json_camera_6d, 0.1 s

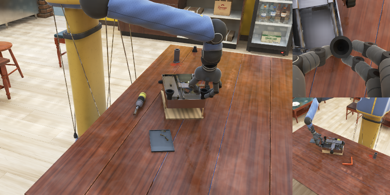R 268 -25 1305, 6 56 83, 98 12 -16, 25, tips 0 -28 176, 15 28 178, -15 11 178. Base. Camera 757, 1 -87 -48
{"arm": {"position": [0.268, -0.025, 1.305], "rotation": [0.188, -0.822, 0.537, 0.980, 0.121, -0.157], "gripper": 0.025, "thumb": [0.000, -0.028, 0.176], "index": [0.015, 0.028, 0.178], "middle": [-0.015, 0.011, 0.178]}, "base": [0.000, 0.000, 0.000]}

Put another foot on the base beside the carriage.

{"arm": {"position": [0.268, -0.024, 1.308], "rotation": [0.188, -0.822, 0.538, 0.980, 0.121, -0.157], "gripper": 0.010, "thumb": [0.000, -0.019, 0.174], "index": [0.015, 0.018, 0.175], "middle": [-0.015, 0.007, 0.177]}, "base": [0.000, 0.000, 0.000]}
